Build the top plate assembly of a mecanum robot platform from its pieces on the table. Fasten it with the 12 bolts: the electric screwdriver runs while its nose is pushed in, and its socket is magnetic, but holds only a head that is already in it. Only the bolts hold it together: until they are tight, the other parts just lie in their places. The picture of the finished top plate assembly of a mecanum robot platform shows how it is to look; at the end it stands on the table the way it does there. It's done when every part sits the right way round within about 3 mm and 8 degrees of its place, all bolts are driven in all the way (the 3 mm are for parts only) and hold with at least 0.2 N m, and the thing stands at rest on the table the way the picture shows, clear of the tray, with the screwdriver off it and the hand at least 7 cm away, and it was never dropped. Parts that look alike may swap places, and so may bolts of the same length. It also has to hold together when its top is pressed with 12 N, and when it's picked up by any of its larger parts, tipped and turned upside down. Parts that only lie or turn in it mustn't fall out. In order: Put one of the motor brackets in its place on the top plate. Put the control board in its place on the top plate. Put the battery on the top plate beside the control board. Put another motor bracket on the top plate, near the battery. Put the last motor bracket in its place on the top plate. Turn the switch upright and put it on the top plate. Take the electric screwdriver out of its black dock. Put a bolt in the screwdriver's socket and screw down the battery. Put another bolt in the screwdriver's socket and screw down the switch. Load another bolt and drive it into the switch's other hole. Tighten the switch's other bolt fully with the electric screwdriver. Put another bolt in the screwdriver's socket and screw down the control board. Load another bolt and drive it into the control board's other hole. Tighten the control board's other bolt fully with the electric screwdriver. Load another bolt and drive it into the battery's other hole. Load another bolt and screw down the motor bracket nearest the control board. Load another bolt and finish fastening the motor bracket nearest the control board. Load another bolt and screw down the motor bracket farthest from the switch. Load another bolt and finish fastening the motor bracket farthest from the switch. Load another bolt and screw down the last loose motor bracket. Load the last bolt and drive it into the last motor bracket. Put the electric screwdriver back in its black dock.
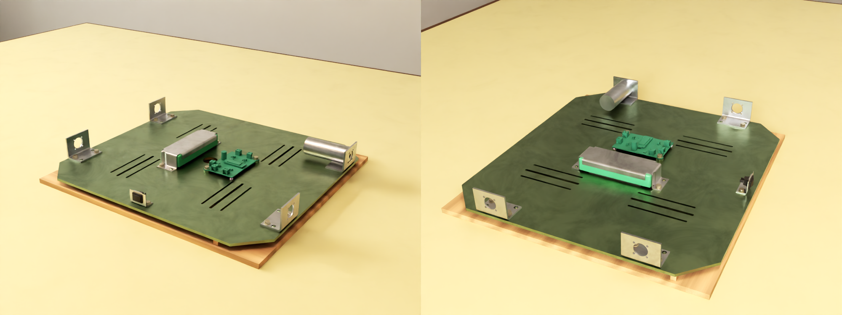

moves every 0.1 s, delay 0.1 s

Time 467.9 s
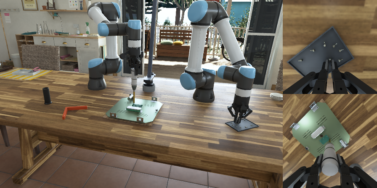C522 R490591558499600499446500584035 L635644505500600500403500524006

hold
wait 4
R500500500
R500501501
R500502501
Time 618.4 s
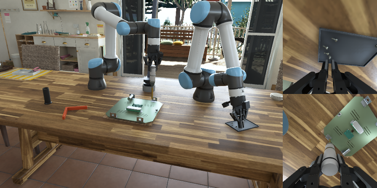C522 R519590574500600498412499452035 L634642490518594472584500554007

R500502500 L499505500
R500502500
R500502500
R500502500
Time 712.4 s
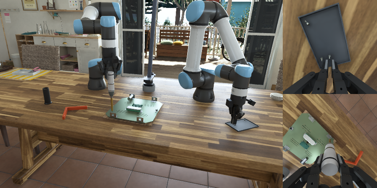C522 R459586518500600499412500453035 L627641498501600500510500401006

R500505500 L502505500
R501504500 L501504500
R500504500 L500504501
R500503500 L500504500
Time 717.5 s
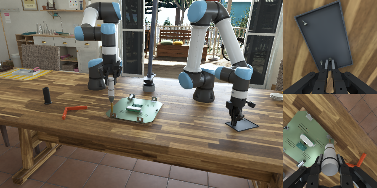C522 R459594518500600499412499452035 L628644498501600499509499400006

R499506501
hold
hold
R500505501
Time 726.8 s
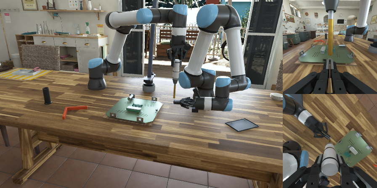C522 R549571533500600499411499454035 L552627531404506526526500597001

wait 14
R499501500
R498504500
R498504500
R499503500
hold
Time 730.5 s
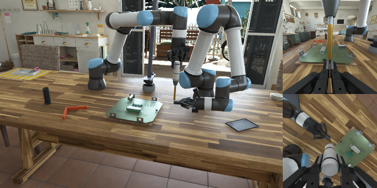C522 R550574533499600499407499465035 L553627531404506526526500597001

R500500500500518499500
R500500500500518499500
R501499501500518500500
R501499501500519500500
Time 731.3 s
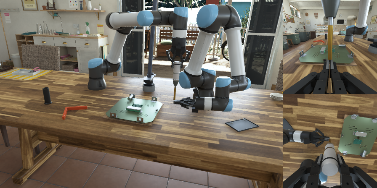C522 R550574533499600499403500523035 L553627531404506526526500597001

R501499500500518500500
R500499500500518499500
R500498500500519499500
R500499500500519499500 L500500500500500498500
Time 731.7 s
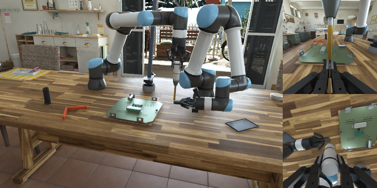C522 R550574533499600499411500546035 L553627531404506526526500597001

R500499500500518500500 L500500500499500496500
R500499500500518500500 L501499500499500495500
R500499499500519500500 L501499499498499494500
R500499499500517500500 L501499499498499493500
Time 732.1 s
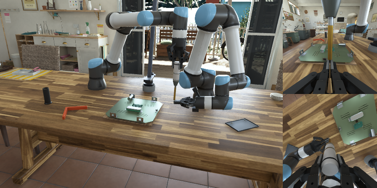C522 R551574533499600499427500569035 L553627531404511526526500597001

R499499500500514500500 L501499499498500493500
R499499501500510500500 L501499500499500494500
R499499501500507500500 L501499500499500496500
L501500500499500497500
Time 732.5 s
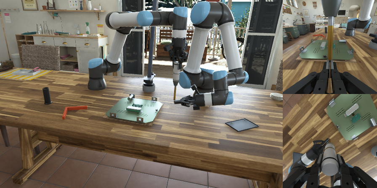C522 R550574533500600499445501583035 L553627531406522525525500597001

hold
R499500500501500501500 L500500500
hold
hold
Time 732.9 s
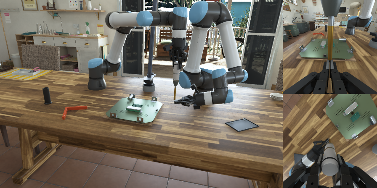C522 R550574533500600499447501585035 L553627531406524525525500597001

hold
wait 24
L500500500500500500514
L500500500500500500512
hold
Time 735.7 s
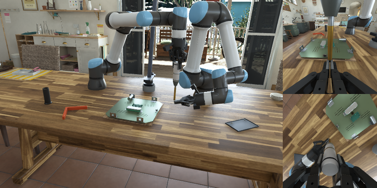C522 R550575533500600500447500585035 L553627531406524525525500597020

hold
hold
hold
R500496500 L502500500
R500493500 L504499499
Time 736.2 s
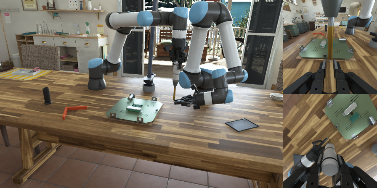C522 R550574533499600500447500585035 L553627531406524525525500597018

R494491499 L509498498498501500482
R482493496 L514497496495502500500
R469496492 L517498494491504499500
R459501490 L516500494487506499500
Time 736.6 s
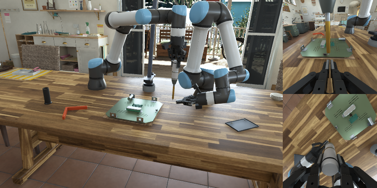C522 R547572532499600500446500584035 L557626530406524525526503596000

R454503490 L513501495484508499500
R453505490 L513502495483508499500
R455504490 L513502495484508498500
R454503490 L513501495484508498500
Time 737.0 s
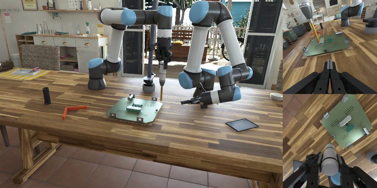C522 R528574527500600500447500585035 L564626528409532528536524590000

R454501491 L513501495484509498500
R453502490 L514502495484509498500
R456502491 L513502495485509499500
R456503491 L512501496485510499500
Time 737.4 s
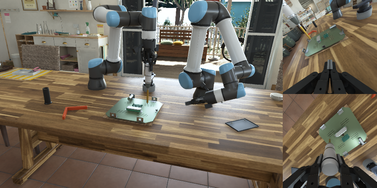C522 R508575523500600500446500584035 L570627526414542530548543577000

R457504490 L513501496484510498500
R455505489 L514501495484510498500
R454504489 L514501494485510498500
R452503489 L513501494485510498500
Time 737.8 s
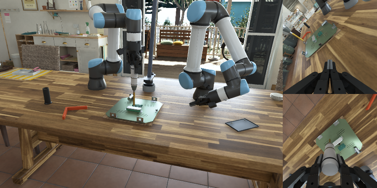C522 R489578518500600500447500584035 L575628524420551532559558557000

R455503490 L513502495486510497500
R459504492 L513502495486511497500
R468503494 L514502495486511498500
R479503495 L515502495486511498500
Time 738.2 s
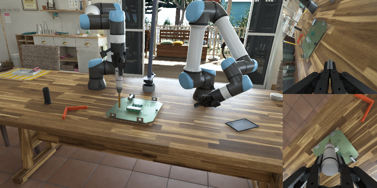C522 R469580514500600500447500585035 L581628522427560531568565533000

R488504497 L515502494486512497500
R496505499 L514502494486512497500
R500504500 L514502494486512497500
R501503500 L514502494487512496500
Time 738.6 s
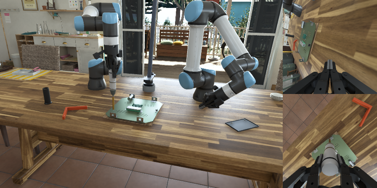C522 R463582513499600500447500585035 L588629519434569530574567506000

R500502500 L514501494488512496500
L514501494488513496500
L514502494488513496500
L514502494488513496500
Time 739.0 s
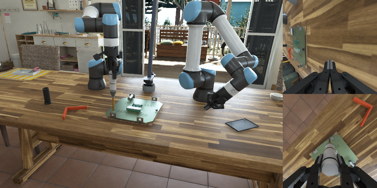C522 R463583513499600500447500585035 L594630516444578527576562480000

L515502494488513496500
L515501494488514496500
L515502494489514495500
L515502494489514495500
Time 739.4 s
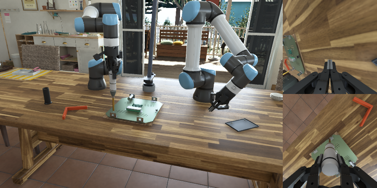C522 R463583513499600500447500585035 L601631514453585523572552455000

L515502494490514495500
L516501494490514494500
L516502494490514494500
L516502494490514494500
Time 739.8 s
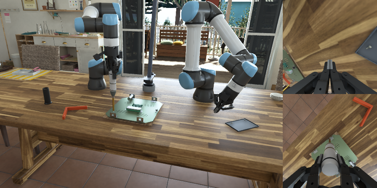C522 R463583513499600500447500585035 L607631511464592518564538433000

L515502494491515493500
L515501494492515492500
L515501494492515493500
L516501494492515493500
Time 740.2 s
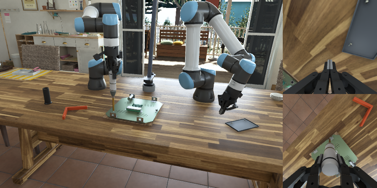C522 R463583513499600500447500585035 L614632509477596512550523416000

L516501494493515492500
L516501493493515492500
L515501494494514492500
L515501495495513492500
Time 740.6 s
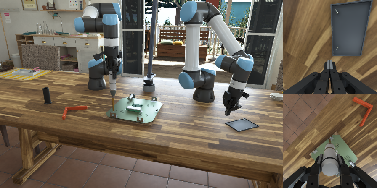C522 R463583513499600500447500585035 L621632506489599506530509405000

L512502495496511493500
L509503496497508495500
L505504498498504497500
L502506499
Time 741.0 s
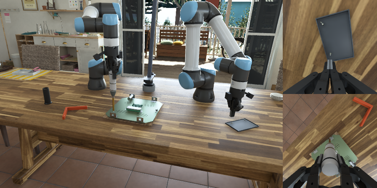C522 R463583513499600500447500585035 L626633504499600501515501401000

L501506500
L500505500
hold
hold
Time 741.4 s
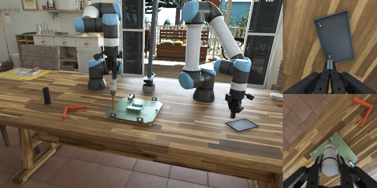C522 R463583513499600500447500585035 L627635503500600500514500401000

L500500500
hold
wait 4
L500500500500501500500
hold
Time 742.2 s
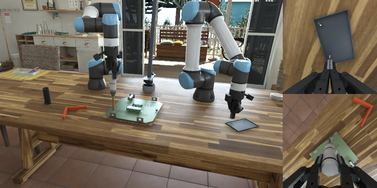C522 R463583513499600500447500585035 L627636504501600500514500401000

hold
hold
hold
hold
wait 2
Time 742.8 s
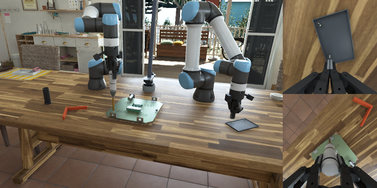C522 R463583513499600500447500585035 L627636504501600500513500401000

hold
hold
hold
hold
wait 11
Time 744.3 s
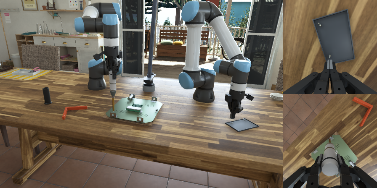C522 R463583513499600500447500585035 L627636504501600500513500401000

hold
hold
hold
hold
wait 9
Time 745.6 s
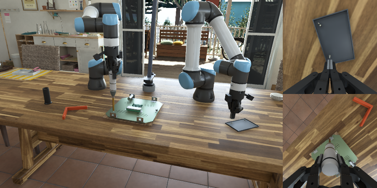C522 R463583513499600500447500585035 L627636504501600500513500401000

hold
hold
hold
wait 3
L500504500
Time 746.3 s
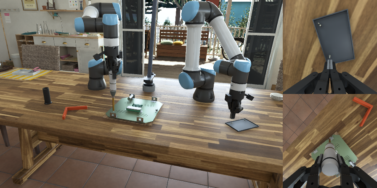C522 R463583513499600500447500585035 L627636504501600500513500401000

L500509501
L500512501
L500511500
L500509500
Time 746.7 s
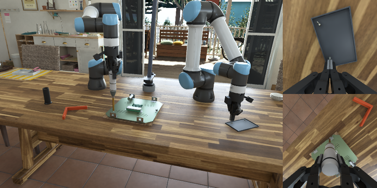C522 R463583513499600500447500585035 L627640504500600500513500401000

L500506500
L500504501
L500503501
L500502500
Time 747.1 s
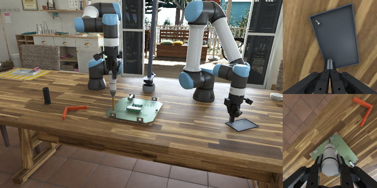C522 R463583513499600500447500585035 L627642504500600500513500401000

hold
hold
hold
hold
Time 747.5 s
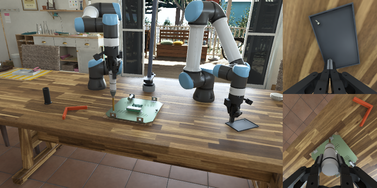C522 R463583513499600500447500585035 L627642504501600500513500401000

L500501500
L500502500
hold
hold
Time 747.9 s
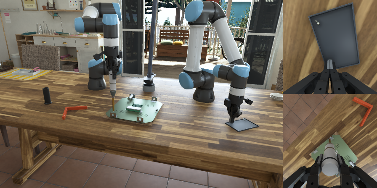C522 R463583513499600500447500585035 L627642504501600500513500401000

hold
hold
hold
hold
hold
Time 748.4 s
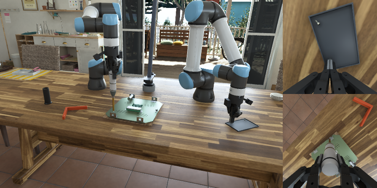C522 R463583513499600500447500585035 L627642504501600500513500401000

L502502499
L503502498
L504502497
L504503497
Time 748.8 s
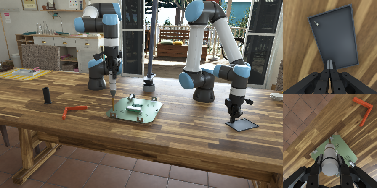C522 R463583513499600500447500585035 L628642503501600500513500401000

L504503498
L504503498
L499500500
hold
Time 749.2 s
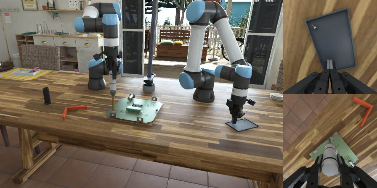C522 R463583513499600500447500585035 L629642502501600500513500401000

hold
hold
hold
hold
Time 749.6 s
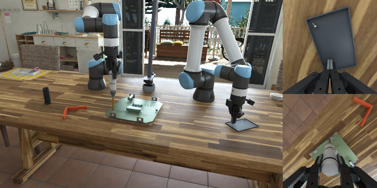C522 R463583513499600500447500585035 L629642502501600500513500401000

L501501500
L502502500
L503503500
L504503499
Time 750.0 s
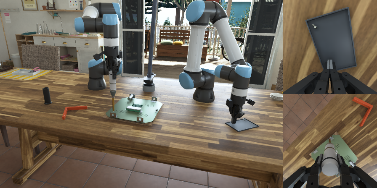C522 R463583513499600500447500585035 L629642502501600500513500401000

L504503499
hold
L500502500
L500500500
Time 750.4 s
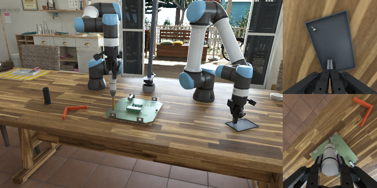C522 R463583513499600500447500585035 L630642502500600500513500401000

L499497500500500500514
L499493500500500500510
L497490501500501500500
L494491501500502500500
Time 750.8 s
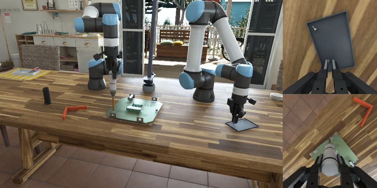C522 R463583513499600500447500585035 L630640502501600500513500401010

L493494501500503500500
L494496501
L495497501500502500500
L496498500
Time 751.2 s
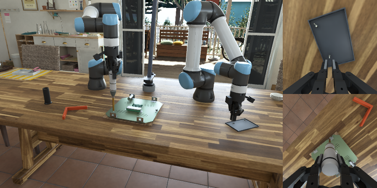C522 R463583513499600500447500585035 L627638502501600500510500400010

hold
hold
hold
hold
hold
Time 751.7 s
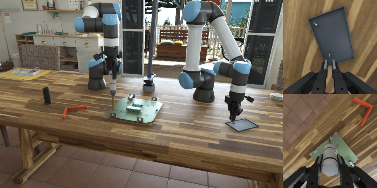C522 R463583513499600500447500585035 L626638502501600500509500400010

hold
hold
hold
hold
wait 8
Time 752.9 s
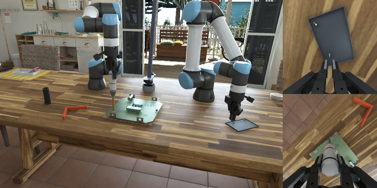C522 R463583513499600500447500585035 L627638502501600500509500400010

hold
hold
hold
hold
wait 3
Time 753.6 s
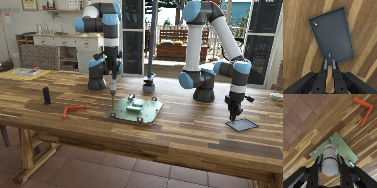C522 R463583513499600500447500585035 L627638502501600500509500400010

hold
hold
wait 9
R502500501 L500501500500500502503
R507504502 L500503501499499505500
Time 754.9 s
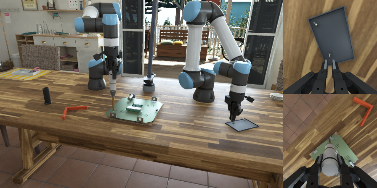C522 R463583513499600500447500585035 L626638502501600500509500400010

R510508503 L501505501499498509494
R507509502 L502507501499497512500
R502507500 L502507500499497512500
R500505499 L502506500499498509500
